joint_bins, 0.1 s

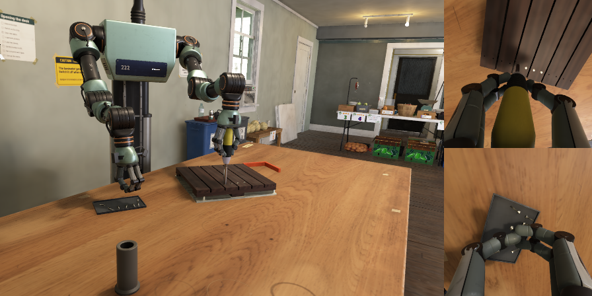R joints 31 -6 61 -2 -84 -23, 616 -167 804, 15 7 -99, 89 43 16, 0, tips 0 -4 129, 12 4 130, -12 2 130. L joints 50 -8 51 -5 -101 -78, 651 163 925, 0 -1 -100, -12 99 -1, 23, tips 0 20 145, 12 -20 147, -12 -21 147. Torso joints 760. Base. Camera 1579 -377 1168, -85 48 -21, 48 88 5

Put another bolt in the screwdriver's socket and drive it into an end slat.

128 128 127 128 128 128 0 128 128 128 128 128 128 128 128 128 131 128 127 128 126 128 17 128 128 128 128 128 128 128 128 128 128 128 128 128
